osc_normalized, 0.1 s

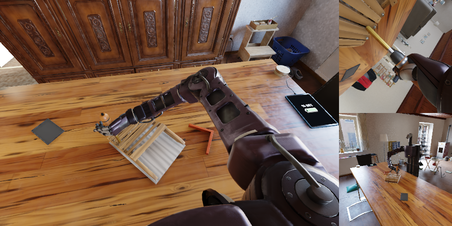R 524 86 184, 64 76 -9, -76 63 -17, 0, tips 15 59 95, 17 63 106, 4 35 102, -10 52 102, -20 77 91. Base. Head -24 53. Camera 119 -32 691, 55 -24 -80, -41 -91 0

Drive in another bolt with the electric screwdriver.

[0.000, 0.000, 0.000, 0.000, 0.000, 0.000, 1.00, 0.000, 0.000, 0.000, 0.000, 0.000, 0.000, 0.000, 0.000, 0.000, 0.000, 0.000, 0.000, 0.000, 0.000, 0.000, 0.000, 0.000, 0.000, 0.000, 0.000]
